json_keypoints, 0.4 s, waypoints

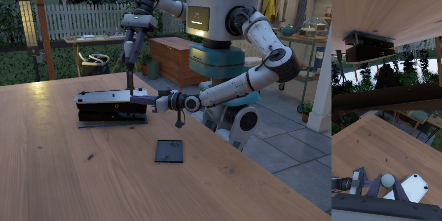R 509 156 1063, 43 28 -86, 54 -84 0, 37. L 493 158 905, 64 -76 -12, 76 64 -1, 3. Base. Camera 754 1157 1282, -34 -86 -38, -93 37 0
{"right": {"points": [458.0, 123.0, 1166.6, 493.9, 180.0, 1063.3, 524.7, 132.3, 1063.3]}, "left": {"points": [416.1, 248.8, 920.1, 501.4, 165.0, 905.3, 484.1, 150.4, 905.4]}, "base": [0.0, 0.0, 0.000]}

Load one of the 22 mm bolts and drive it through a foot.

{"right": {"points": [459.0, 122.6, 1160.8, 504.5, 163.8, 1057.3, 515.4, 147.0, 1057.3]}, "left": {"points": [416.5, 248.5, 922.2, 501.0, 163.7, 908.5, 485.5, 150.7, 908.6]}, "base": [0.0, -0.1, 0.000]}
